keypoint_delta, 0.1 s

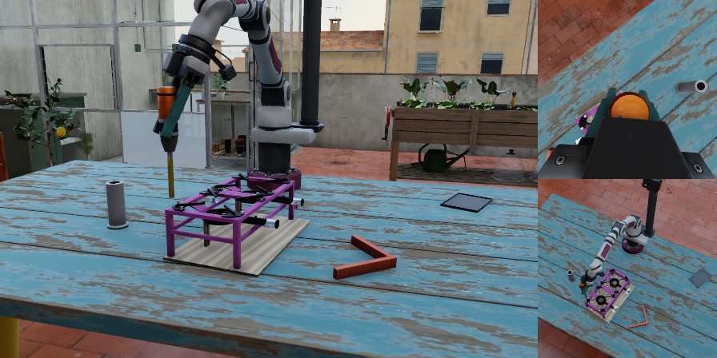R -194 113 836, -38 90 -22, -52 -1 85, 34. Camera 364, 0 24 97, 100 -1 0

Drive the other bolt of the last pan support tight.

R500499500483500529519500471
